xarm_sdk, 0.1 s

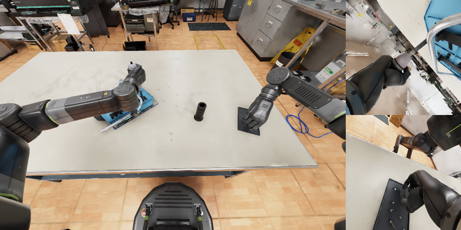R 443 -359 779, 0 6 -100, -87 50 3, 0, tips 17 36 106, 19 58 108, 7 43 74, -10 40 66, -21 39 59. L 638 213 928, 73 67 -8, -66 74 14, 0, tips 36 -62 104, 20 -35 71, 6 -34 71, -9 -30 68, -21 -28 66. Base. Camera 158 0 1251, 59 1 -81, 1 -100 0
right.set_servo_cartesian([442.8, -359.4, 778.9, 178.1, 3.0, -119.8])
right.set_gripper_position(0)
right.move_thumb(17.4, 35.8, 106.3)
right.move_index(18.5, 58.0, 107.7)
right.move_middle(6.6, 43.2, 74.4)
right.move_ring(-9.7, 39.9, 66.0)
right.move_little(-21.4, 38.9, 59.3)
left.set_servo_cartesian([638.3, 212.7, 927.8, 119.6, 80.7, 161.9])
left.set_gripper_position(0)
left.move_thumb(35.7, -61.6, 103.7)
left.move_index(19.6, -35.1, 71.3)
left.move_middle(5.5, -34.0, 71.2)
left.move_ring(-8.8, -29.6, 67.9)
left.move_little(-21.2, -28.1, 66.4)
base.move(0.0, 0.0, 0.0)

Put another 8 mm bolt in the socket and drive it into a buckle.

right.set_servo_cartesian([442.8, -359.4, 778.9, 178.2, 3.0, -119.8])
right.move_thumb(17.2, 36.7, 106.3)
right.move_index(18.3, 58.1, 108.1)
right.move_middle(6.5, 43.2, 74.5)
right.move_ring(-9.7, 39.9, 65.8)
right.move_little(-20.9, 38.9, 59.1)
left.set_servo_cartesian([638.2, 213.0, 927.0, 121.5, 80.5, 163.8])
left.move_thumb(34.7, -65.6, 102.0)
left.move_index(20.6, -46.0, 56.3)
left.move_middle(4.5, -45.0, 55.2)
left.move_ring(-10.7, -41.6, 48.9)
left.move_little(-22.2, -41.1, 46.4)
base.move(-0.1, 0.1, 0.0)
